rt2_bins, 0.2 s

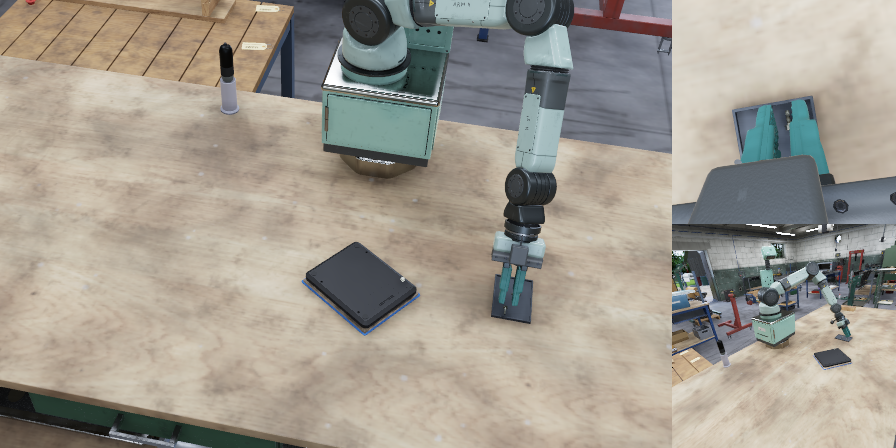R 438 327 45, 50 0 -86, -2 -100 0, 14. Camera 1547 169 1249, -71 -12 -69, -20 98 3

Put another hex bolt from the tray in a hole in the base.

0 127 128 122 127 103 128 216
